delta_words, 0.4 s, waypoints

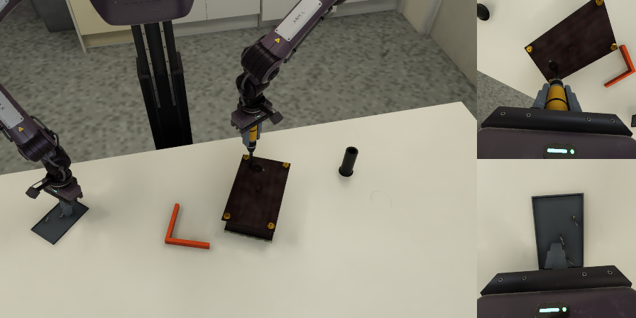R -535 1083 696, -10 98 -18, -87 0 49, 0. L 31 883 813, 0 100 1, -78 1 -63, 30. Base. Camera 1100, -1 77 64, 100 1 0

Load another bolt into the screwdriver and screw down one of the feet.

R down 2 near 1 ccw 1 open 1 L right 1 down 6 away 1 tipaway 0 close 30 B500500500
